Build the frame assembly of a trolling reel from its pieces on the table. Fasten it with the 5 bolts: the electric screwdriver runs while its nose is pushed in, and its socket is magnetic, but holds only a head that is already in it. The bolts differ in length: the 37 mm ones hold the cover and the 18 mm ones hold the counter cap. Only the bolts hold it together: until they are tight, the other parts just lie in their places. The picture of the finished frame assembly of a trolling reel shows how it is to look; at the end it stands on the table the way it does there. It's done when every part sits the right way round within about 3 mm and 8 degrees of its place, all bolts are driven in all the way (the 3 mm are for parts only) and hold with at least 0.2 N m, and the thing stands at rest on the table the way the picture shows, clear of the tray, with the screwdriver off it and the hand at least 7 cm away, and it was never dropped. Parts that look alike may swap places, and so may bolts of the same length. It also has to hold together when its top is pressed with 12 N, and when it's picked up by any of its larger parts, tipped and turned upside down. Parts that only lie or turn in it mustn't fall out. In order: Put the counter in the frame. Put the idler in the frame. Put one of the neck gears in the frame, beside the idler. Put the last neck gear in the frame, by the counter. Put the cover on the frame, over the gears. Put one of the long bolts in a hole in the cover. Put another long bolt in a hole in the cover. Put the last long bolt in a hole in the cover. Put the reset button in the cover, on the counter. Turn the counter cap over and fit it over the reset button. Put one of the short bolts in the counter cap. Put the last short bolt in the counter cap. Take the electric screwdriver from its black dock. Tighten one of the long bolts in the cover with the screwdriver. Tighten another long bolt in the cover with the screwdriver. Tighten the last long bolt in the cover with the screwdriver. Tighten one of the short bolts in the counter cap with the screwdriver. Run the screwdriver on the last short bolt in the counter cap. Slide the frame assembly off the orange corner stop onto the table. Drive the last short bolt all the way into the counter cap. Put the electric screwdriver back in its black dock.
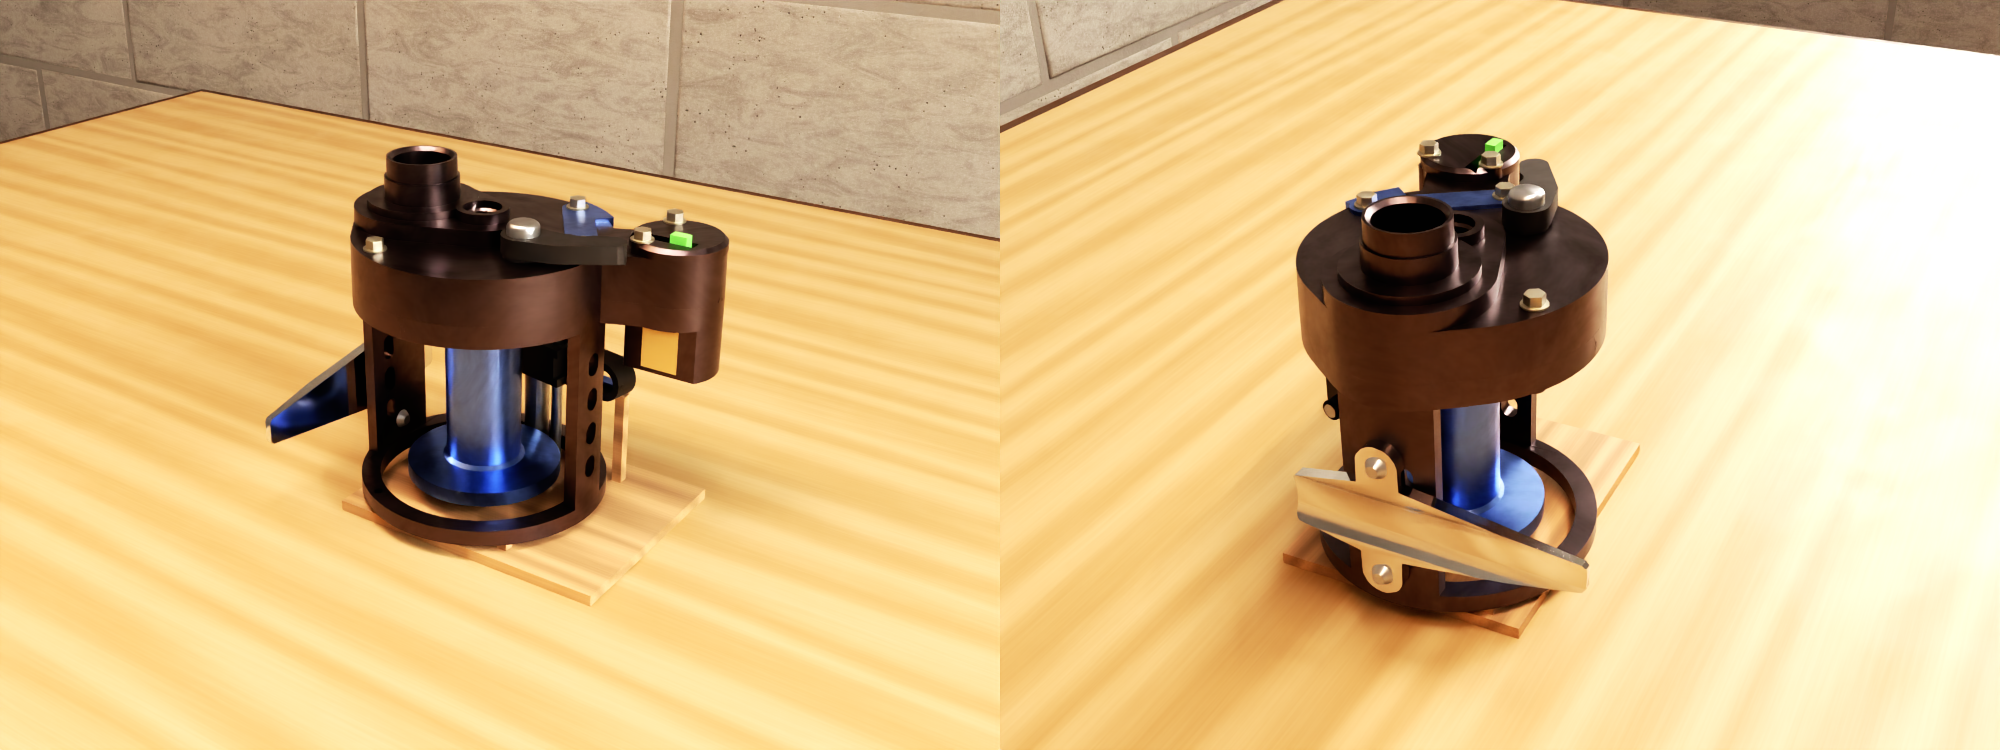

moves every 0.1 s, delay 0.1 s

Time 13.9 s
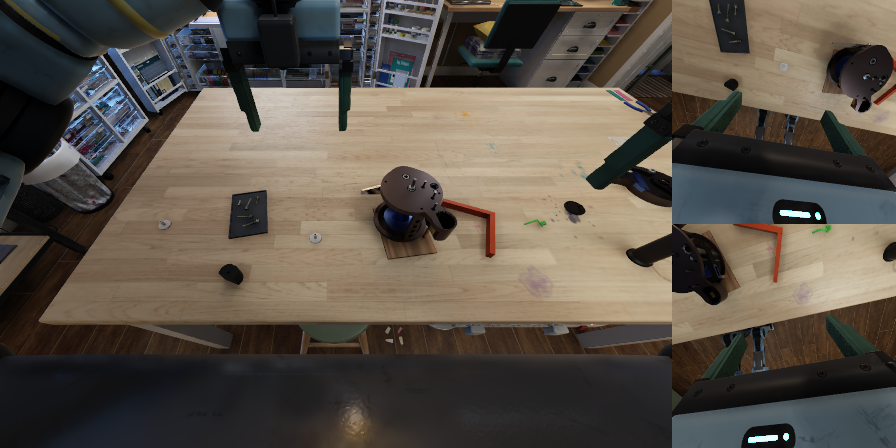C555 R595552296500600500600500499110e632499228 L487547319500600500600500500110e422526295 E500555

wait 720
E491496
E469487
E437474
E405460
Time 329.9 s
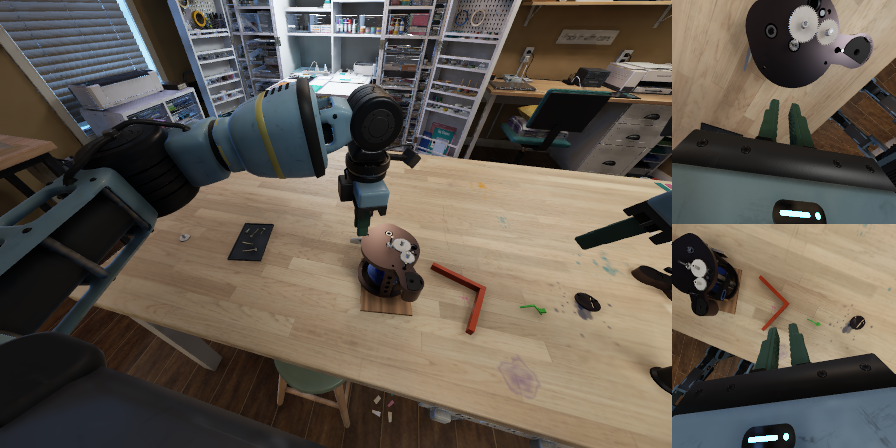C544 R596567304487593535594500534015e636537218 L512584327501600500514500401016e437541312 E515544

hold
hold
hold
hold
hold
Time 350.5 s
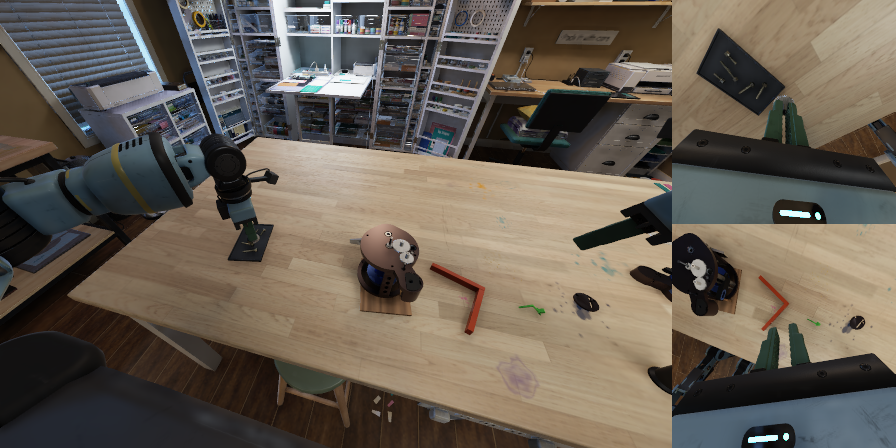C544 R596568304487593535594500534015e636537218 L451606342500600500539500408007e390552299 E515544

L544487485500513500500e526494516
L546488485500513499500
L546489485500513499500
L545489485500512500500
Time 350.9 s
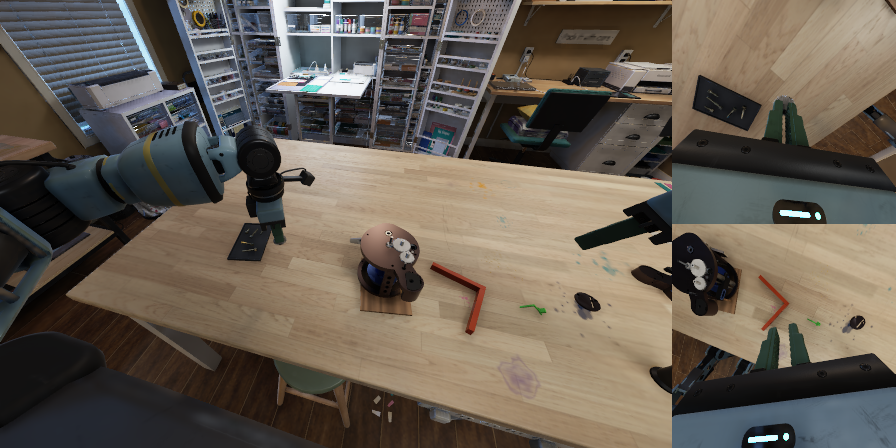C544 R596567304487593535594500534015e636537218 L470600335500600500520500402007e402549306 E515544

L544490485500512500500e535493513
L543490485500513500500
L543491485500513500500
L544490486500513499500
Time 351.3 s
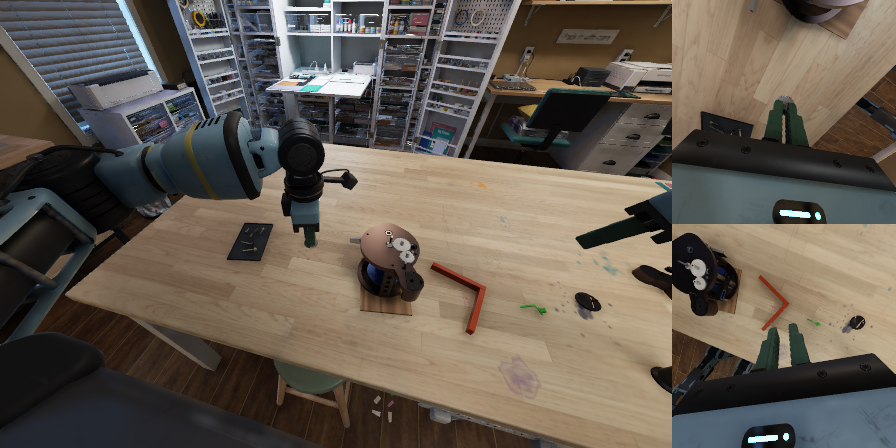C544 R596567304487593535594500534015e636537218 L490595329500600500501500400007e418547310 E515544

L545490486500513499500
L545490486500513500500e542492503
L545490485500512500500
L545491485500512500500
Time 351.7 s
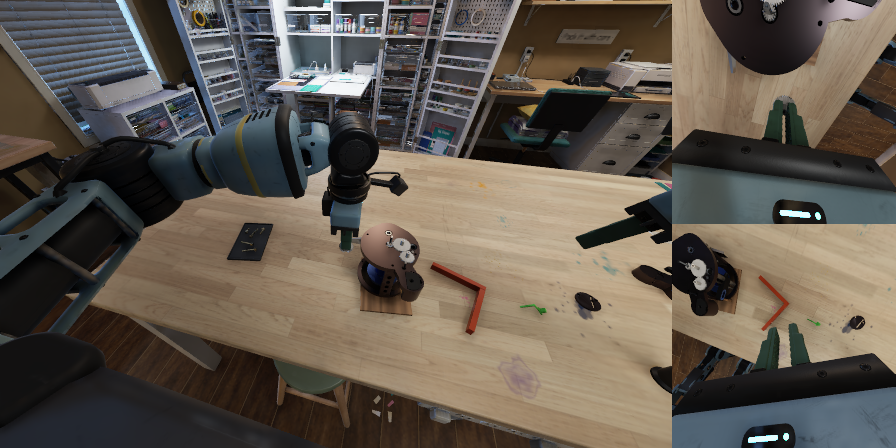C544 R596567304487593535594500534015e636537218 L510592323500600500481500402007e437545312 E515544

L544492485500513500500
L543493486500512499500
L540497487500511499500e538494493
L528504490500508500500
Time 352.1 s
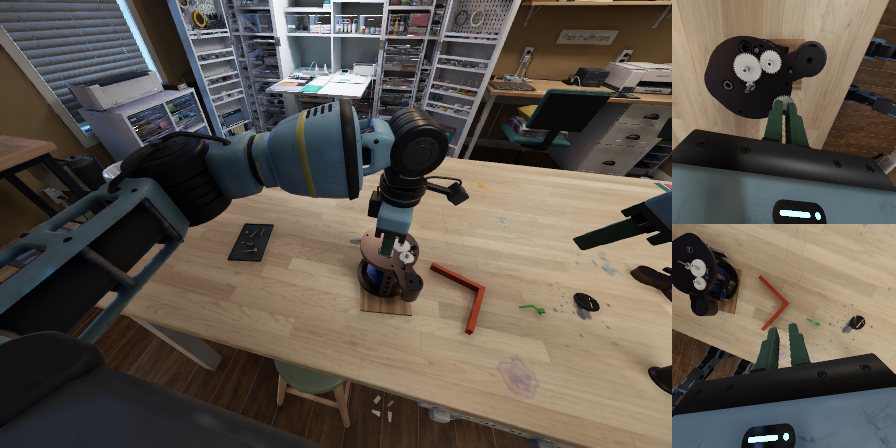C544 R596567304487593535594500534015e636537219 L529589316500600499463499407007e455543310 E515544

L513511495501504500500
L504510499
L500506500
L500501500
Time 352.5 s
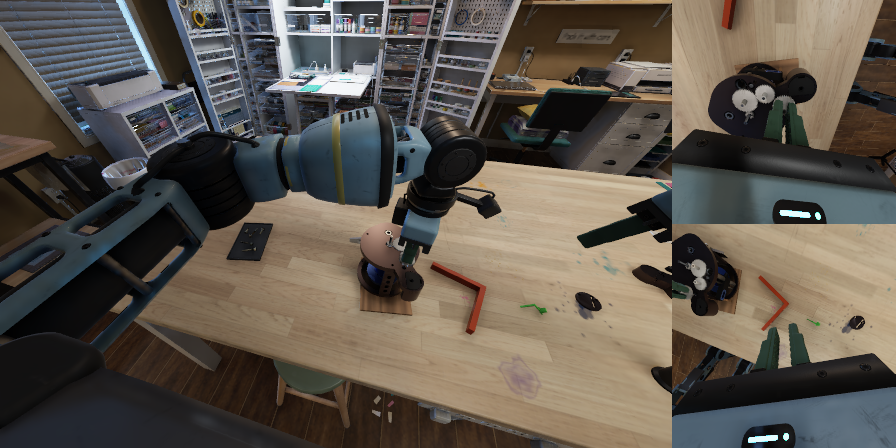C544 R596566304487593535594500534015e636536218 L534591314500600500458500409006e458543308 E515544

hold
hold
hold
hold
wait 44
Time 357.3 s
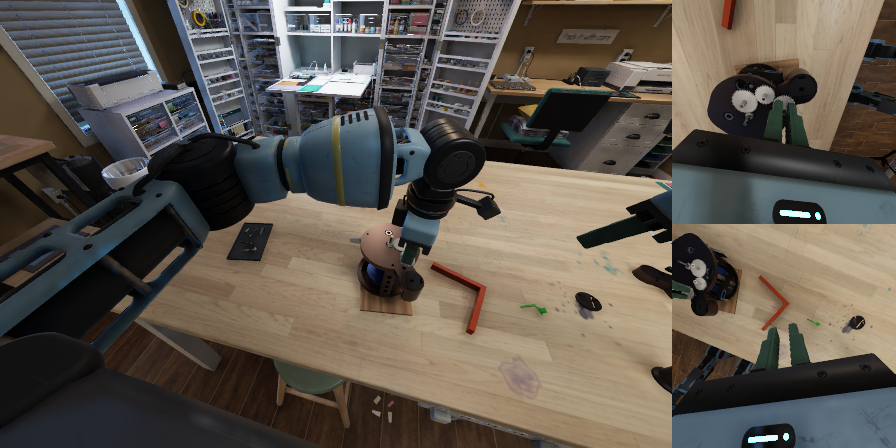C544 R596566304487593535594500534015e636536218 L534591314500600500458500409007e458543308 E515544

hold
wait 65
L500501500
L501503500500501500500
L501504500
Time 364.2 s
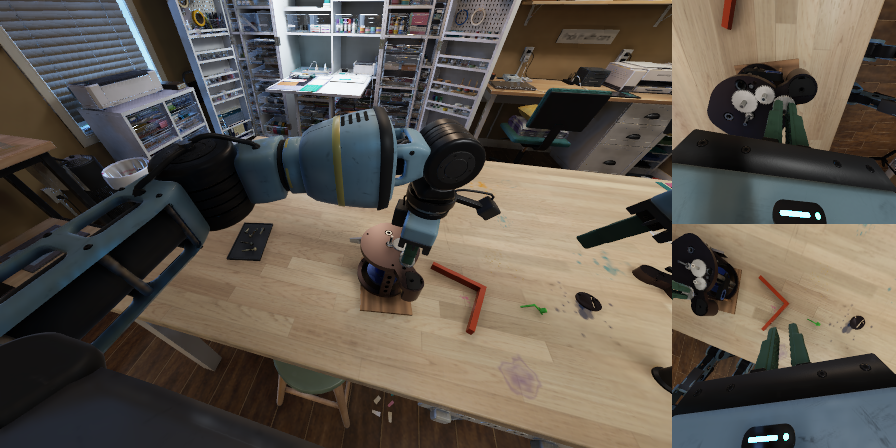C544 R596566304487593535594500534015e636536218 L534592314500600500458500409007e458544308 E515544

L500503500
L499503500
L499504500
L500504500
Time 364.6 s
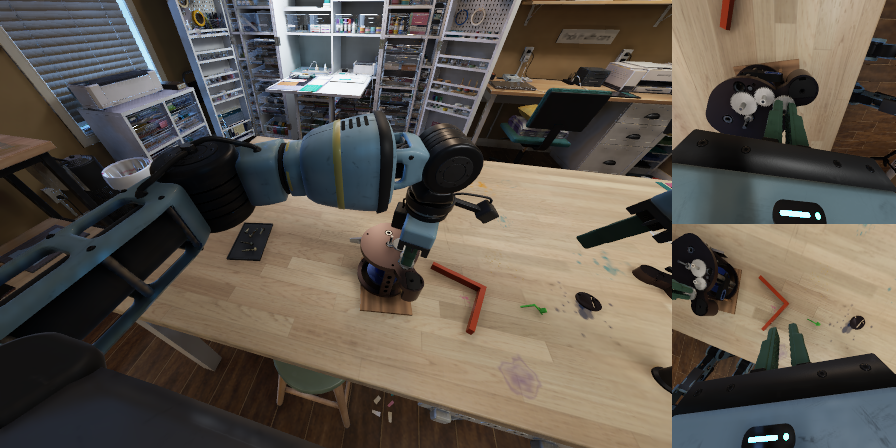C544 R596566304487593535594500534015e636536218 L534593314500600500457500410006e458544309 E515544

L500504499
L500504499
L499505499
L499505499
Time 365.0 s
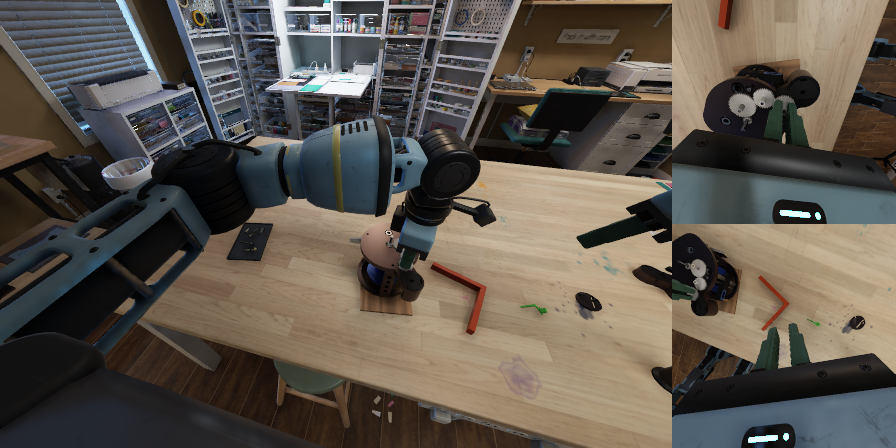C544 R596566304487593535594500534015e636536218 L534595314500600500457500410007e458545309 E515544

L499504499
L500503499499497500500
L500502499499493500500
hold
